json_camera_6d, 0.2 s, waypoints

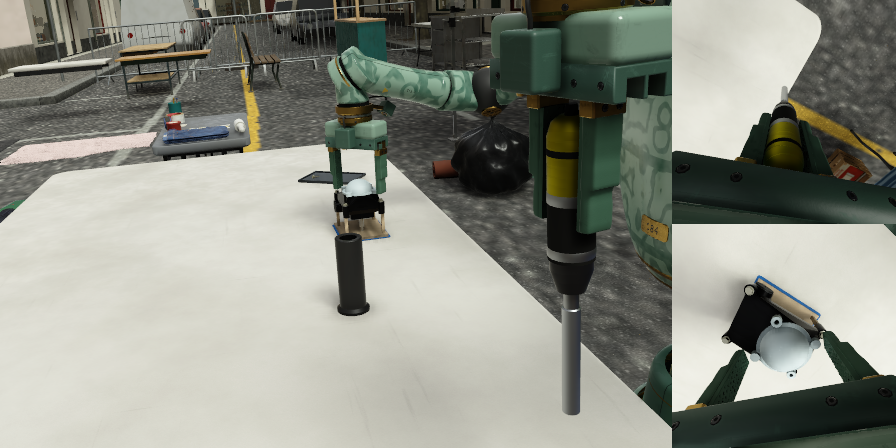R 44 -75 1301, 7 95 30, 81 12 -58, 88. L 153 -12 445, 8 95 31, 40 25 -88, 31. Base. Camera 428, -8 -95 -31
{"right": {"position": [0.044, -0.075, 1.301], "rotation": [0.587, -0.283, 0.759, 0.807, 0.122, -0.578], "gripper": 0.088}, "left": {"position": [0.153, -0.012, 0.445], "rotation": [0.913, -0.192, 0.359, 0.399, 0.251, -0.882], "gripper": 0.031}, "base": [0.000, 0.000, 0.000]}

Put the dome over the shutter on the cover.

{"right": {"position": [0.043, -0.083, 1.298], "rotation": [0.586, -0.283, 0.759, 0.807, 0.122, -0.578], "gripper": 0.088}, "left": {"position": [0.153, -0.013, 0.445], "rotation": [0.913, -0.192, 0.359, 0.399, 0.252, -0.882], "gripper": 0.021}, "base": [0.000, 0.000, 0.000]}
